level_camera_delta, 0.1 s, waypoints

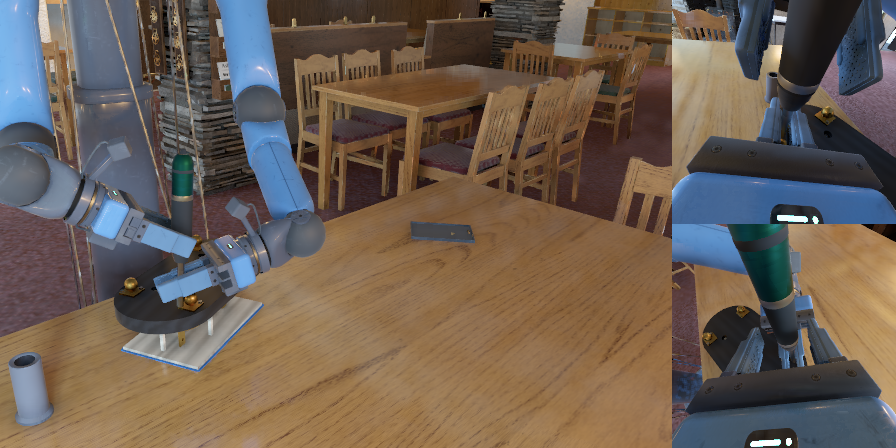R -216 360 803, 77 52 38, 47 -5 -88, 62. L -234 434 786, -87 22 -44, -45 5 89, 14. Base. Camera 573, 1 38 92, 100 -3 0

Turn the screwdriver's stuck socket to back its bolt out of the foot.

R500500499500500501500 L501499500500490500486 B500500500
